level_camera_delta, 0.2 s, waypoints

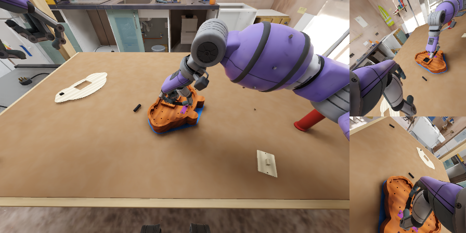R 12 301 311, 21 97 8, -93 17 33, 22, tips 16 21 107, 17 72 108, 7 44 67, -10 42 59. L -293 114 276, 0 100 0, -64 0 -77, 32, tips 16 -15 108, 16 -79 108, 6 -44 74, -10 -40 66. Base. Head 0 50. Camera 1147, 0 77 64, 100 0 0

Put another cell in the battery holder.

R496502500497518501485t500503499i501496499m500500500r500499500 L500500500t500500500i500501500m500500500r500500500
